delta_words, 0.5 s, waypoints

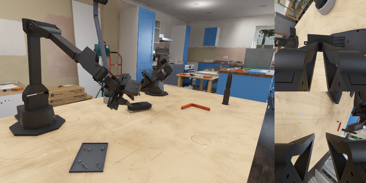R -16 200 653, 52 64 57, 30 -76 57, 24. L 17 202 906, -76 63 15, 64 67 37, 7. Camera 337, 1 23 97, 100 -4 0

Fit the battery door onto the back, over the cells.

R left 37 down 42 near 98 tipnear 17 cw 5 tipleft 12 close 14 L left 13 down 37 away 25 tipaway 1 ccw 5 tipright 34 close 4
